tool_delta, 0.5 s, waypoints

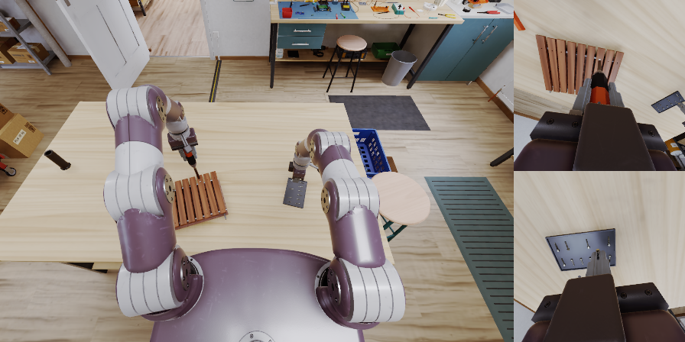R 185 873 530, 0 100 0, 19 0 98, 2. L -269 695 534, 0 100 -1, 95 0 31, 31. Base. Camera 1693, 0 83 55, 100 0 0

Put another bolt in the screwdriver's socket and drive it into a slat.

R500500495500500500498 L499501499500500500469 B500500500
